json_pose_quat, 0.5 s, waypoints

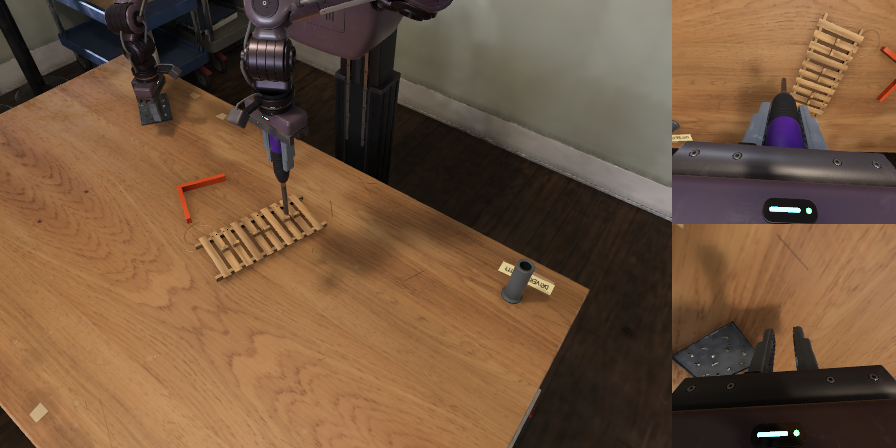R 326 -441 86, 0 0 -100, 86 52 0, 21. L 494 175 343, 0 0 -100, -11 -99 0, 31. Base. Camera 1023 666 964, -55 -38 -75, -57 82 1
{"right": {"position": [0.326, -0.441, 0.086], "rotation": [0.001, -0.492, -0.871, -0.002], "gripper": 0.021}, "left": {"position": [0.494, 0.175, 0.343], "rotation": [0.001, -0.998, 0.055, -0.001], "gripper": 0.031}, "base": [0.000, 0.000, 0.000]}

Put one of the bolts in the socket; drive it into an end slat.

{"right": {"position": [0.327, -0.439, 0.088], "rotation": [0.000, -0.492, -0.871, 0.000]}, "left": {"position": [0.494, 0.180, 0.343], "rotation": [0.002, -0.998, 0.055, -0.001], "gripper": 0.000}, "base": [-0.002, -0.016, -0.044]}
